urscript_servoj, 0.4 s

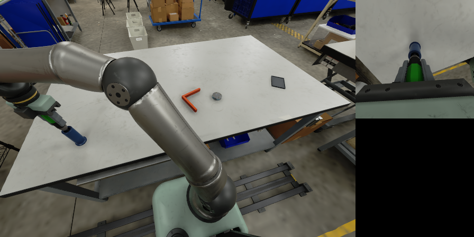R joints -37 36 31 65 -18 83 86, 389 493 154, 0 1 -100, -35 -94 -1, 27. Torso joints 307. Base. Camera 4 131 550, 58 -15 -80, -25 -97 0
servoj([-0.6455, 0.6318, 0.5461, 1.1382, -0.3124, 1.4488, 1.5001])
rq_move(192)
set_torso([0.307])
set_base([0.000, 0.000, 0.0000])

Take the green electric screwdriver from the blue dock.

servoj([-0.6766, 0.6179, 0.5387, 0.9478, -0.3009, 1.6400, 1.4683])
rq_move(255)
set_base([0.000, 0.000, 0.0001])
